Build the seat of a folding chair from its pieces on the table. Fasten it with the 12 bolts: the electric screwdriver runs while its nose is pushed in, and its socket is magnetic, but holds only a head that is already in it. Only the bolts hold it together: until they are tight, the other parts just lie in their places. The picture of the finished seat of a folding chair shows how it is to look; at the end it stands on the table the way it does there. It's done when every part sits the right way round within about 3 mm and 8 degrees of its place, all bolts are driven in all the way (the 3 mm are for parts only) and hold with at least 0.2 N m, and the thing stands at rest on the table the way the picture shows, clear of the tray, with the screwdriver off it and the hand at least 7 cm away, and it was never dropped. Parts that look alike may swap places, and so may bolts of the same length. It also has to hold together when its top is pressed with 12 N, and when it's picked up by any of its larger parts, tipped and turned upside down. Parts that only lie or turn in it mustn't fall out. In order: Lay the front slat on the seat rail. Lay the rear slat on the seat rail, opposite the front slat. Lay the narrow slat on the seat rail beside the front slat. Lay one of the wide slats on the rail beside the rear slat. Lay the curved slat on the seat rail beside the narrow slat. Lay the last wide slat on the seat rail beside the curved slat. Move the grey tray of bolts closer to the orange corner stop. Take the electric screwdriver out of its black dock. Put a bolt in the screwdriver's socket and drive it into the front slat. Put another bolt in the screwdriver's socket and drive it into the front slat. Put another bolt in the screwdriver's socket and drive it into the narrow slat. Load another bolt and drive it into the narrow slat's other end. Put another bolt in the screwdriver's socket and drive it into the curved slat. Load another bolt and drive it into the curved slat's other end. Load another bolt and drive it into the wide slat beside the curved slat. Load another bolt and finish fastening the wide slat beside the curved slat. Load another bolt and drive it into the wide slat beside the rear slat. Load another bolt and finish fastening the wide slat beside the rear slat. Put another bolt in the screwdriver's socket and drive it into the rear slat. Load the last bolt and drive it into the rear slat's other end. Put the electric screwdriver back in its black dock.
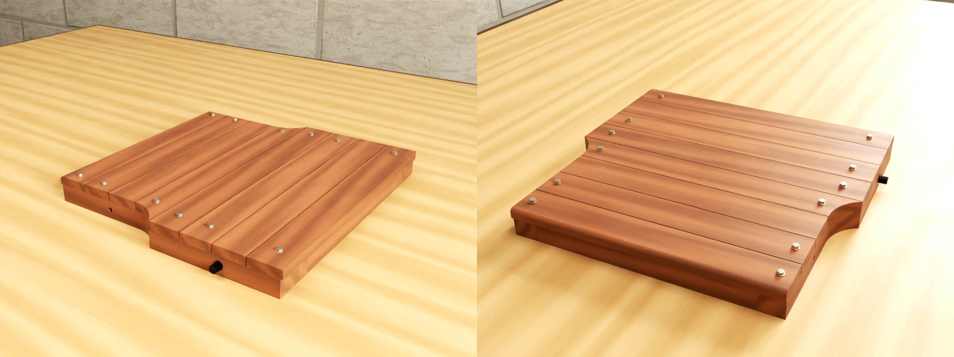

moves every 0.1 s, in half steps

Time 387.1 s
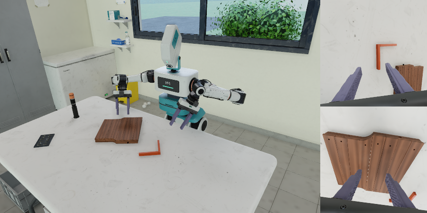C526 R420698617500586450600500499066e395665717 L514686546454588490414453480066e612653577

L539522490486470463500
L532516492486474469500e475480487
L524512493489480475500
L516506497493486484500
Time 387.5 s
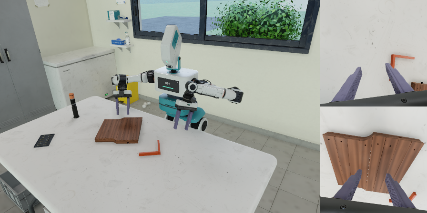C526 R420698617500586450600500499066e395666716 L520690545477594475411469468066e607650574

L508504498496494492500
L504502500
hold
hold
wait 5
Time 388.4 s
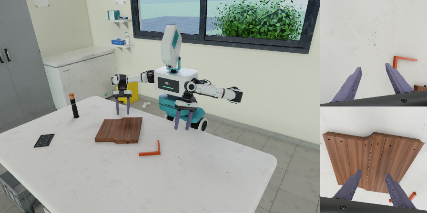C526 R420698617500586450600499499066e395666716 L521690545479594474410471467066e606649573

R498500502 L498500500 B500500496
R496500508500502500500 L490500499 B500500490
R491500516500504500500 L480500501500504500500 B500500483
R489500519500504500500 L474500503500506500500 B500500476
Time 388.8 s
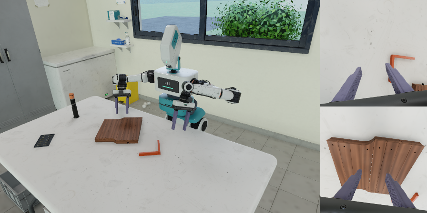C526 R417698622498586450600500495066e396666722 L515690545478594475409471470066e601649570

R487500521500506500500 L472500505500506500500 B500500470
R487500523500506500500 L472500505500506500500 B500500464
R489500523500506500500 L472500505500506500500 B500500458
R491500524500506500500 L472500507500504500500 B500500452
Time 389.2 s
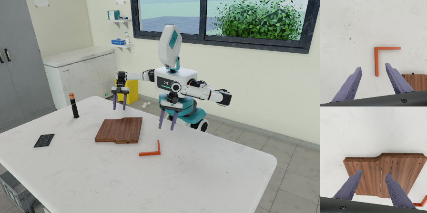C526 R408698639490586450598500480066e401665741 L494690548474594479406471484066e583648561

R491500524 L474498507500504500500 B500500446
R493500522500504500500 L474498507498506500500 B500500441
R495500522500506500500 L478500509498506500500 B500500436
R495500520 L480500509500504500500 B500500432
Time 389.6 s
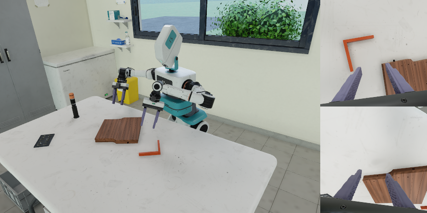C526 R401698666480586453591500459066e416665768 L465690559471594484404471505066e555647553

R497500518500504500500 L482500509500504500500 B500500429
R499500516500504500500 L483500511500504502500 B500500426
R499500514502504500500 L487500509500504502500 B500500422
R501500514e509490511 L489500509 B500500420
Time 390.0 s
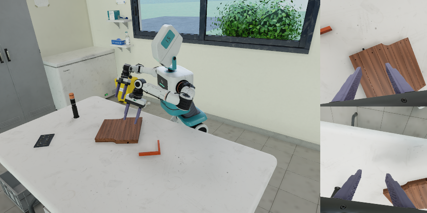C526 R400698698469586460578500438066e439664793 L434690579467594493409471529066e521646551

R501500512500502500500 L489500509500502500500 B500500418
R501500510 L494500508500502500500 B500500417
R502502506500502498500 L496502504 B500500416
R502500504 L496498504 B500500416
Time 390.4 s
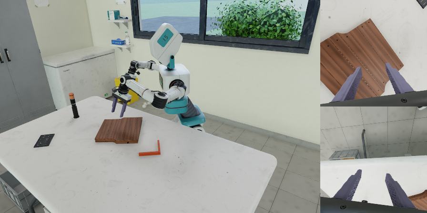C526 R407698732460586470559499419066e471663813 L409690608467594501420471552066e485645558

B500500416
B500500417
L502500498 B500500418
R498500496 L502500496 B500500420
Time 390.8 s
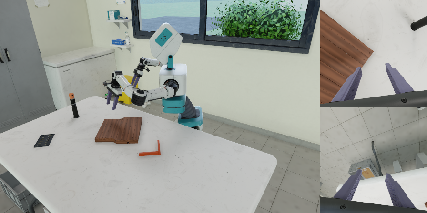C526 R423698761453586481537499407066e505663823 L393690640468594510435471571066e454645573

R496500494 L502500492 B500500423
R494500494500498500500 L503500490500498500500 B500500426
R492500492 L503500488 B500500429
R490500491500496500500 L503500486500498500500 B500500433
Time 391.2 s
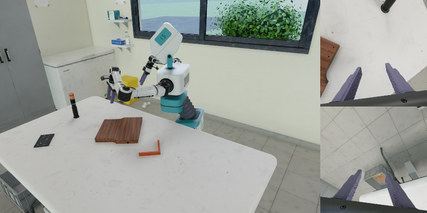C526 R441698781450586492515499401066e535663825 L386690670471594516452471583066e431645591

R488500491 L503500482500496500500 B500500438
R487500489500496500500 L501500480 B500500443
R485500487500496500500 L501500480500496500500 B500500447
R485500489502496500500 L499500478500494500500 B500500453
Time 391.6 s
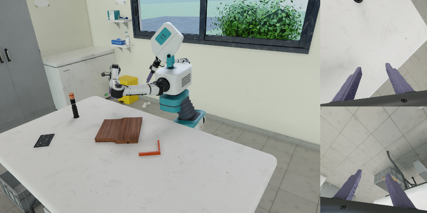C526 R456698793450586499501499400066e555664821 L385690691474594520465471589066e417646606

R483500489502496500500 L499498478 B500500459
R481500487500494500500 L499500474500496500500 B500500465
R479500487500494500500 L497500474500494500500 B500500471
R479500487500494500500 L497500472500494500500 B500500478
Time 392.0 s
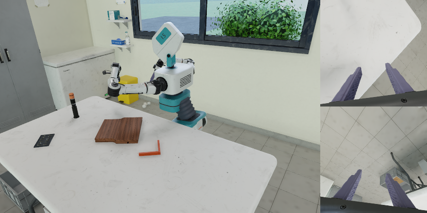C526 R464698798450586503493500400066e565665818 L386690701475594522472471592066e410647615

R479500487500494500500 L497500472500494500500 B500500484
R477500487500494500500 L498500470500494500500 B500500491
R477500487500494500500 L498500470500494500500
R479500487500496500500 L495502472500494500500
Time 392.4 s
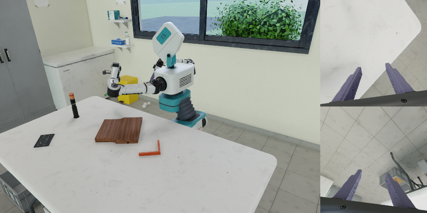C526 R463698797450587502495500400066e563665818 L386690700475594522471471591066e410648613

R484500491500496500500 L497502480500496500500
R492500496 L501500490
R496500498 L500500496
hold
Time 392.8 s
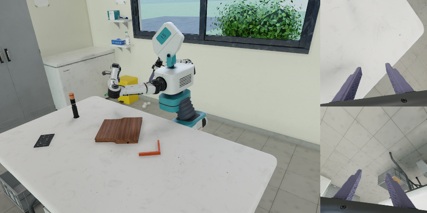C526 R460698796450587501497500400066e560666818 L386690697474594522469471591066e411649611

hold
hold
hold
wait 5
B506500501
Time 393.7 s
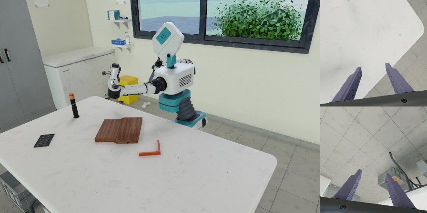C526 R460698796450586501497500400066e560666818 L385690697475594521469471591066e411649611

R498500500 L500500498 B517500502
R494502500 L498502498 B529500503
R494502500 L496502496 B539500505
R494500498500498500500 L498500494500498500500 B549500506
